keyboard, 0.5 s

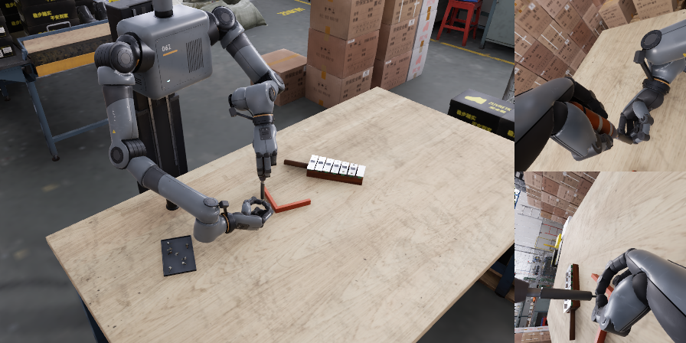R 12 908 1072, 39 -8 92, 83 47 -31, 0, tips 18 40 107, 24 53 108, 6 44 66, -13 42 59. L 10 777 1068, 3 100 2, -14 -2 99, 21, tips 16 -27 123, 25 -65 124, 6 -65 125, -14 -43 56. Base. Camera 991, 0 59 81, 100 1 0

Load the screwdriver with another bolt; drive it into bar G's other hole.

R> a2 f5 s5 thumb -1 -1 0 index 0 1 1 middle 0 0 1 ring 0 -1 1 L> x15
